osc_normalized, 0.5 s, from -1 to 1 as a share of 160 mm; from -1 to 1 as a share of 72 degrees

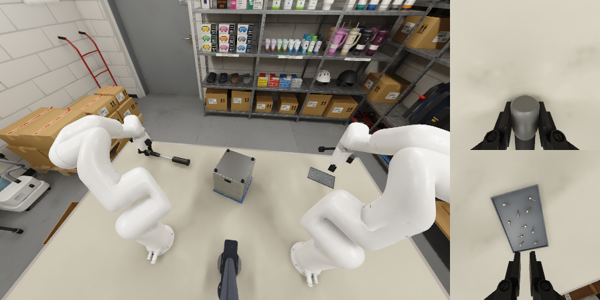R 500 -547 876, -6 -7 -100, 77 -64 -1, 12. L 572 628 791, -1 0 -100, 98 -20 -1, 34. Camera -81 9 1568, 68 8 -73, 11 -99 0

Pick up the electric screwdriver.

[0.000, 0.000, 0.000, 0.000, 0.000, 0.000, 0.73, 0.023, 0.042, 0.370, 0.000, 0.000, 0.000, 0.55]
